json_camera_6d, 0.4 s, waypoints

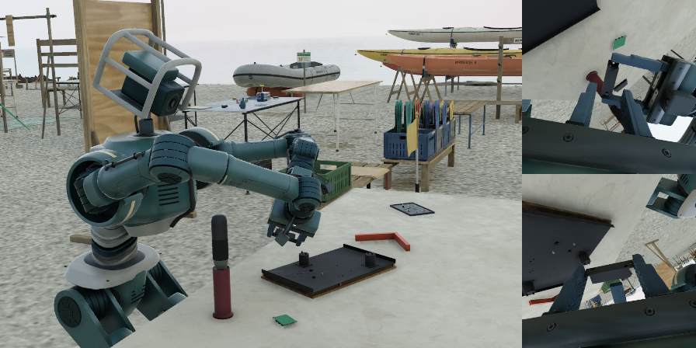R 58 150 1592, -19 51 84, -95 -30 -3, 62. L 68 109 1629, -23 80 -55, 19 -52 -84, 33. Base. Camera 1379, -3 -98 -20
{"right": {"position": [0.058, 0.150, 1.592], "rotation": [-0.236, 0.803, -0.547, -0.952, -0.303, -0.034], "gripper": 0.062}, "left": {"position": [0.068, 0.109, 1.629], "rotation": [0.954, 0.298, 0.036, 0.193, -0.515, -0.835], "gripper": 0.033}, "base": [0.000, 0.000, 0.000]}

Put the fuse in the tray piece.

{"right": {"position": [0.058, 0.150, 1.592], "rotation": [-0.236, 0.803, -0.547, -0.952, -0.303, -0.034], "gripper": 0.052}, "left": {"position": [0.060, 0.142, 1.606], "rotation": [0.954, 0.298, 0.037, 0.193, -0.515, -0.835], "gripper": 0.033}, "base": [0.000, 0.000, 0.000]}
